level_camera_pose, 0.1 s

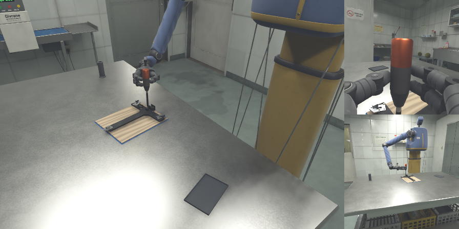R -135 496 1094, 12 -4 -99, -99 1 -12, 29, tips 0 -28 176, 15 23 178, -15 23 178. Base. Camera 669, 0 54 84, 100 0 0
R466624523512496401401501488029t500500500i500500500m500500500 B500500500

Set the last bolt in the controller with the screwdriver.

R466624523512496401401501488014t500519494i500485495m500484494
